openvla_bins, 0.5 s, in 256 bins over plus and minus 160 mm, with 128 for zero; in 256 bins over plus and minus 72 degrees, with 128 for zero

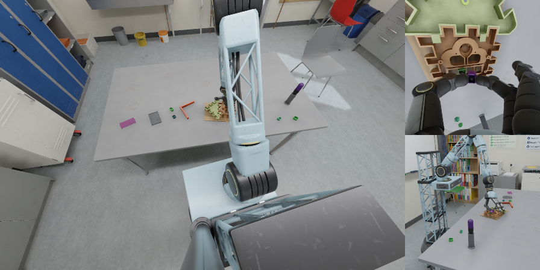R 215 -225 1055, 23 21 95, 6 -98 20, 12, tips 0 -20 158, 30 95 176, 0 15 161, -30 95 176. Base. Camera 878, 0 -48 -88

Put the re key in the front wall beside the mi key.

130 131 138 128 128 128 0 128 128 128 128 128 128 128 128 128 128 128 128 128 128 128
